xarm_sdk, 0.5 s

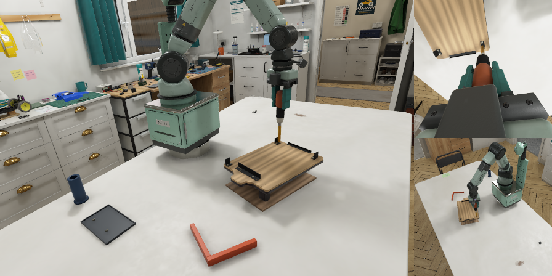R 397 80 237, 0 0 -100, -95 31 0, 34. Camera 717 -763 517, -57 71 -41, 80 59 -8
arm.set_servo_cartesian([396.8, 80.2, 236.7, -179.9, 0.0, -108.3])
arm.set_gripper_position(310)

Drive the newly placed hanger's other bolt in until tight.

arm.set_servo_cartesian([396.8, 80.1, 239.7, -180.0, 0.2, -108.3])
arm.set_gripper_position(219)
